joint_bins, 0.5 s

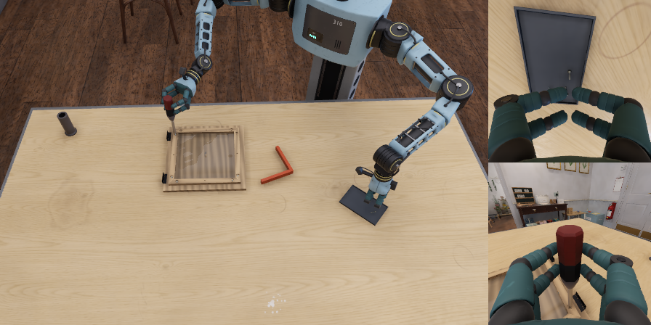R joints 75 74 -103 103 -40 -31 -144, 629 -348 941, 98 9 -16, 9 -100 0, 25, tips 19 -20 131, 19 21 130, -19 21 130, -19 -20 131. L joints 77 71 -96 91 77 -75 23, 461 440 800, 0 14 -99, -100 1 0, 5, tips 19 10 109, 19 -11 109, -19 -10 109, -19 10 109. Torso joints 658. Base. Camera 1314 446 1995, -49 -33 -81, -57 82 1

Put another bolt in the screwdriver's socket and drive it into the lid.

128 128 128 128 128 127 128 24 128 128 128 128 128 128 129 129 129 129 129 127 128 128 128 128 128 128 128 11 128 128 128 128 128 128 128 128 128 128 128 128 128 128 128 128
